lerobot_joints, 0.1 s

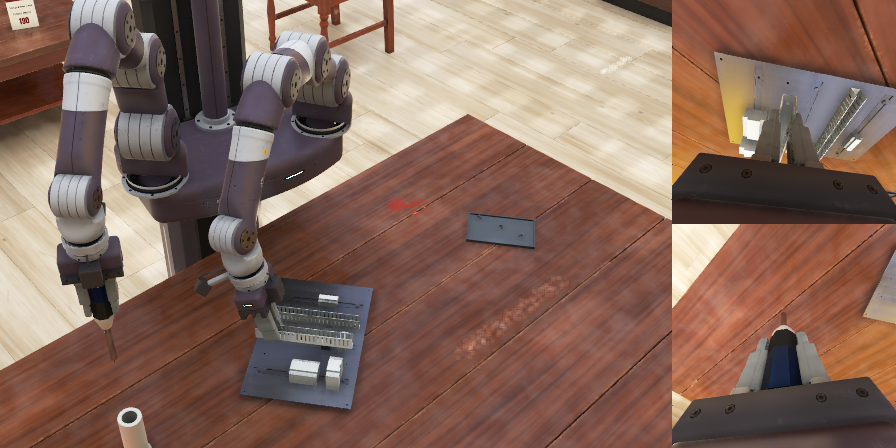R joints 38 5 26 103 0 46 -19, 333 -401 218, 0 0 -100, 32 95 0, 33. L joints -49 48 16 76 -22 45 114, 411 -130 77, 18 19 -96, -75 66 -1, 15. Torso joints 668. Base. Camera 1382 -608 1218, -65 41 -64, 53 85 1
{"right_j1.pos": 37.7, "right_j2.pos": 5.1, "right_j3.pos": 26.0, "right_j4.pos": 103.3, "right_j5.pos": 0.1, "right_j6.pos": 45.5, "right_j7.pos": -19.0, "right_grip.pos": 35, "left_j1.pos": -49.2, "left_j2.pos": 47.6, "left_j3.pos": 16.3, "left_j4.pos": 75.5, "left_j5.pos": -21.8, "left_j6.pos": 44.8, "left_j7.pos": 114.3, "left_grip.pos": 16, "t1.pos": 667.5, "forward.pos": 0.0, "left.pos": 0.0, "turn_left.pos": 0.0}

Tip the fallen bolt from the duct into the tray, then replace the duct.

{"right_j1.pos": 37.7, "right_j2.pos": 5.0, "right_j3.pos": 26.0, "right_j4.pos": 103.3, "right_j5.pos": 0.1, "right_j6.pos": 45.7, "right_j7.pos": -19.0, "right_grip.pos": 0, "left_j1.pos": -49.0, "left_j2.pos": 50.0, "left_j3.pos": 17.2, "left_j4.pos": 74.3, "left_j5.pos": -22.7, "left_j6.pos": 42.9, "left_j7.pos": 115.4, "left_grip.pos": 9, "t1.pos": 667.6, "forward.pos": 0.0, "left.pos": 0.0, "turn_left.pos": 0.0}
